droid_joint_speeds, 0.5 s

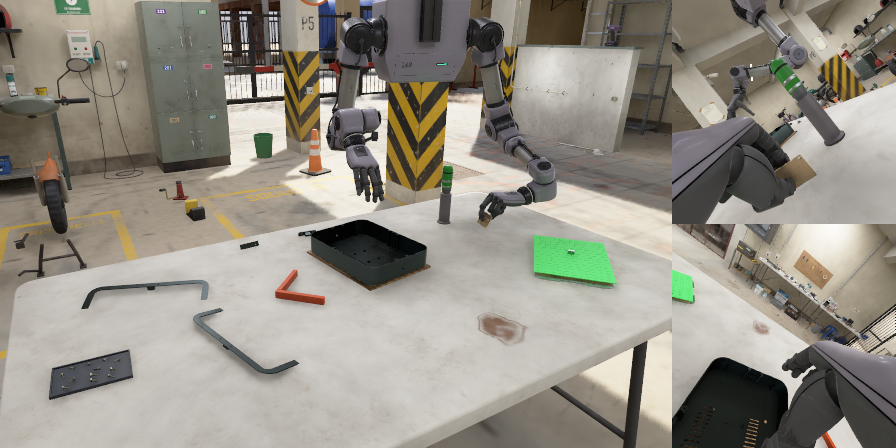R joints -14 7 130 11 -75 -5, 401 -269 213, 9 2 -100, 98 17 9, 96, tips 15 -12 123, 26 105 124, 5 106 125, -16 106 122, -40 102 103. L joints -13 20 88 91 -89 -105, 249 183 43, -3 -56 -83, 5 83 -56, 1, tips 15 -40 123, 21 -56 124, 5 -56 124, -12 -43 56, -28 -40 51. Torso joints 568. Base. Camera 1694 -615 641, -91 18 -37, 19 98 -1

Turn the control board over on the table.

[0.00, 0.00, 0.00, 0.00, 0.00, 0.00, 0.00, 0.000, 0.000, 0.000, 0.000, 0.000, 0.000, 0.000, 0.000, 0.000, 0.000, 0.000, 0.000, 0.000, 0.000, 0.000, 0.25, 0.01, -0.64, 0.35, -0.29, -0.36, 1.00, 0.000, 0.000, 0.000, 0.000, 0.000, 0.000, 0.000, 0.000, 0.000, 0.000, 0.000, 0.000, 0.000, 0.000, 0.000, 0.000, 0.000, 0.000, 0.000]
